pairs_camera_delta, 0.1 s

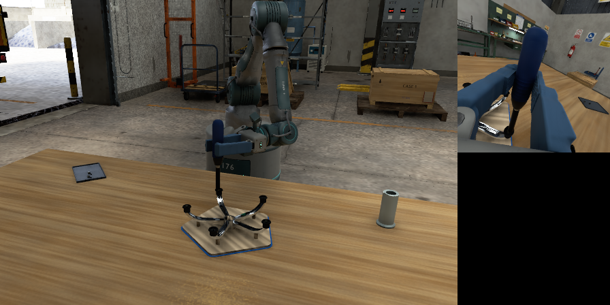R -49 -18 986, -85 16 -50, -52 -29 80, 28. Base. Camera 1265, 1 -94 -34

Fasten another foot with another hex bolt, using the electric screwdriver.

position x=+2 y=+5 z=+1 rotation rx=+0.0 ry=+0.1 rz=-0.7 grip=-28 | base forward=+0 left=+0 turn_left=+0.0
